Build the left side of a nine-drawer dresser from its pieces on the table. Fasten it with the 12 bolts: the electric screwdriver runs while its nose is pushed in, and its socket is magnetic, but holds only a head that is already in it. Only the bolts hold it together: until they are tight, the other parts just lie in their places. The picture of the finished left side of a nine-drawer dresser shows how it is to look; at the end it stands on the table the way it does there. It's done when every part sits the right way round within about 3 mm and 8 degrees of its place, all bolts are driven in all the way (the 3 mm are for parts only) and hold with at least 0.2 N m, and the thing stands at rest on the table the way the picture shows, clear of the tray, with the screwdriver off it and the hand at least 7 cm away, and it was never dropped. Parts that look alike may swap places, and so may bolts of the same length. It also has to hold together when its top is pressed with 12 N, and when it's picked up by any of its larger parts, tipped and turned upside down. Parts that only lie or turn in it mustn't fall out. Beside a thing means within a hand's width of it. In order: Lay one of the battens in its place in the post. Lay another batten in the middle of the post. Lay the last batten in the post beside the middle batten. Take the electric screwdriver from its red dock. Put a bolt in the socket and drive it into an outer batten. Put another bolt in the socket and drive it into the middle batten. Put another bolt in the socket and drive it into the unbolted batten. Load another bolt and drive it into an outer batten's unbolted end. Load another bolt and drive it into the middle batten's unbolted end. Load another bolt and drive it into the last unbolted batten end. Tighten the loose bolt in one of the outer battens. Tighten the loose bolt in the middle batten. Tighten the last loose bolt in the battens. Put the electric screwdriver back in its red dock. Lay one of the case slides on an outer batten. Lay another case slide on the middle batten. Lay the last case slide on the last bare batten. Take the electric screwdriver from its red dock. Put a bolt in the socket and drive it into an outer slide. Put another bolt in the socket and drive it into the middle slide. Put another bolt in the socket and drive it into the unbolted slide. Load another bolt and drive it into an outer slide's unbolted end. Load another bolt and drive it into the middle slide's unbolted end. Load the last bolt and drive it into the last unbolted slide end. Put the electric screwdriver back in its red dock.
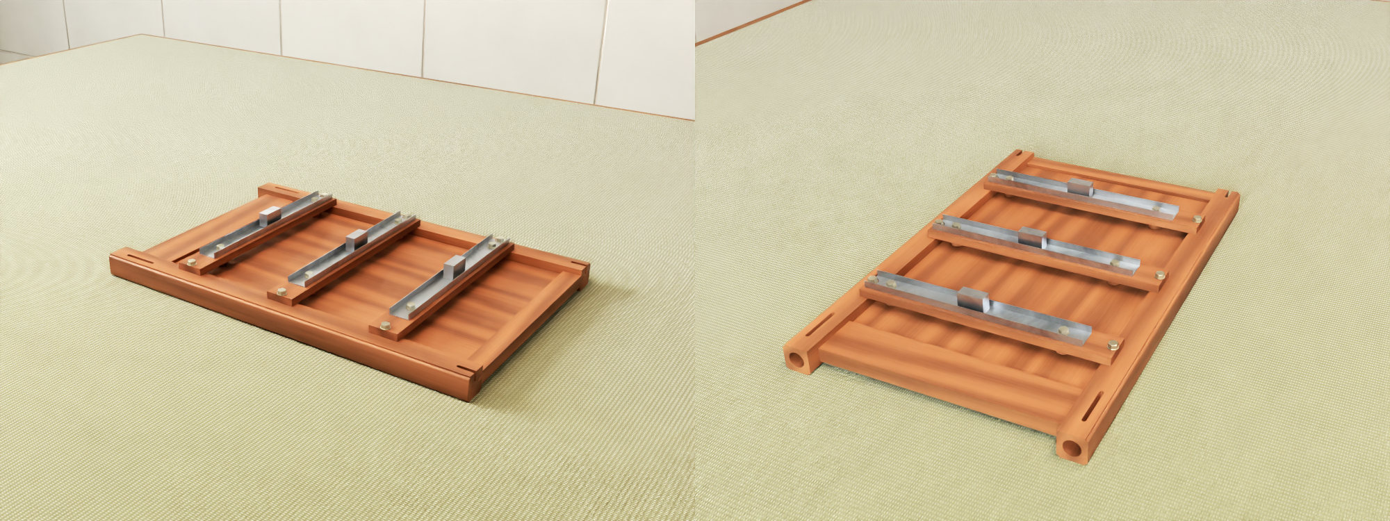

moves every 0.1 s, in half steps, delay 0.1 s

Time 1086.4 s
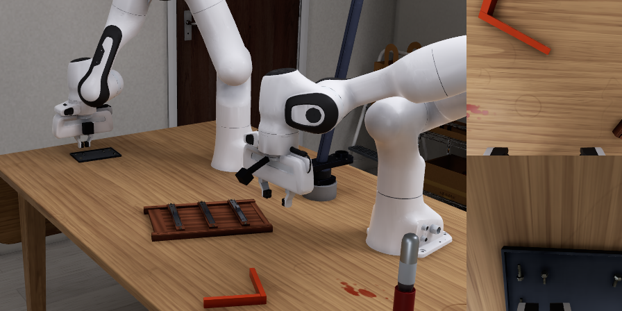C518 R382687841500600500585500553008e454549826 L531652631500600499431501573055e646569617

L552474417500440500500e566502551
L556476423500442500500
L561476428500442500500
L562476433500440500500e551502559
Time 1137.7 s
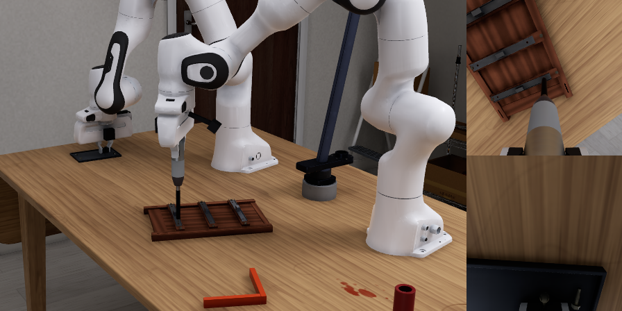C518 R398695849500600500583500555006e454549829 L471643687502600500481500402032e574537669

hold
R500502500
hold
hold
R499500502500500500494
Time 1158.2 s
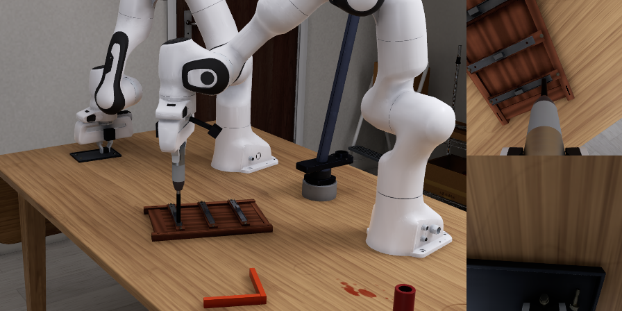C518 R398695849500600500583500555002e454549830 L471646687501600500481500402032e573538668

hold
hold
hold
hold
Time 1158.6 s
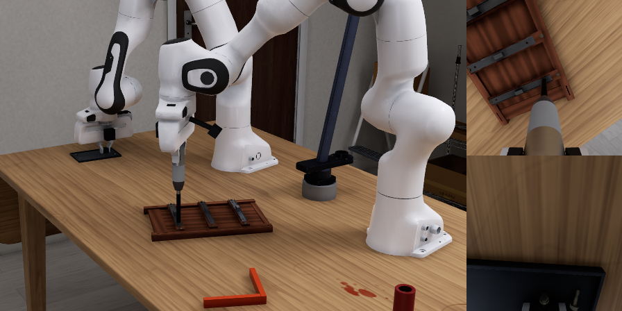C518 R398695849500600500583500556002e454549830 L471646687501600500481500402032e573538668

hold
hold
R500498500
R501494498
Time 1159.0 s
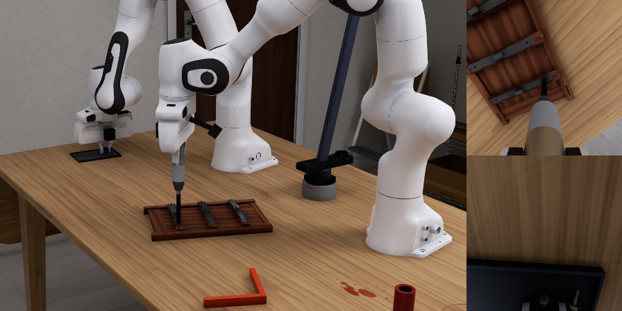C518 R398695849500600500583500555002e454549830 L471646687501600500481500402032e573538668

R502486494498504499500
R504478487499508498500 L504508499
R511468472497518495500
R516462455495528494500
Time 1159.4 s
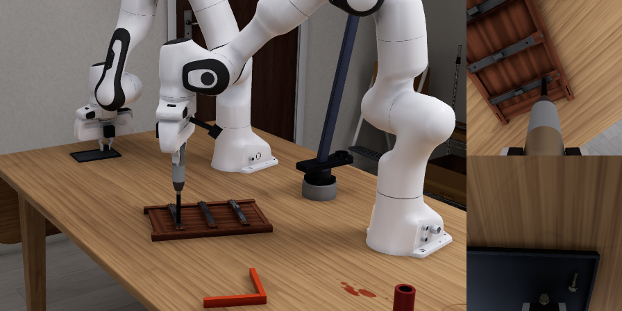C518 R399690846501600499587499549002e458546827 L471647687501600500481500402032e573538668

R523462438492538491500
R529464423491544487500
R533468416492550485500
R536470415492554485500
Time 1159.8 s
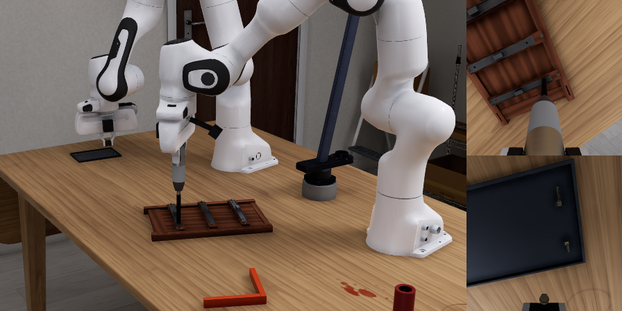C518 R405682831507599492598494518002e468540822 L471647687501600500481500402032e573538668

R536476413493554483500
R537480411493554481500 L502508499
R535484410494554479500
R535488410494552479500
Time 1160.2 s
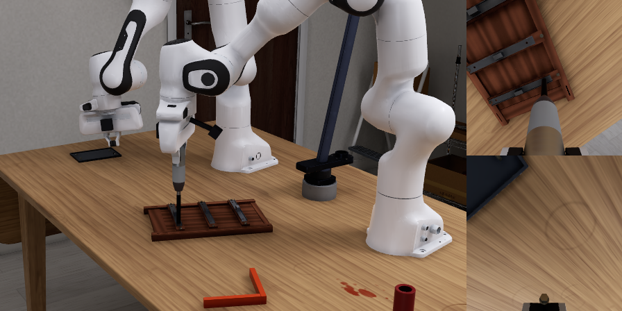C518 R413678812515597483596481477002e476536819 L471647687501600500481500402032e573538668

R533492410496552478500
R533494412497552476500
R534496414499552477500
R534498414499550475500
